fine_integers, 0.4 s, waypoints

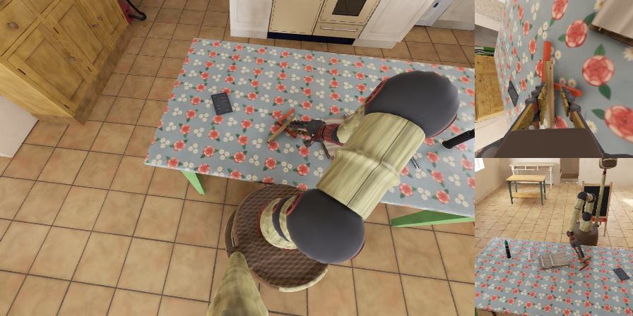R 431 -262 819, 67 21 -71, -59 -42 -69, 29. Base. Camera 30 169 1609, 39 -13 -91, -31 -95 0
43122,-26171,81929,-21451,12359,-6889,2938,0,0,0

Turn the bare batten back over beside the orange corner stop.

44878,-23529,84049,-25119,15461,-4320,2939,-2,5,0
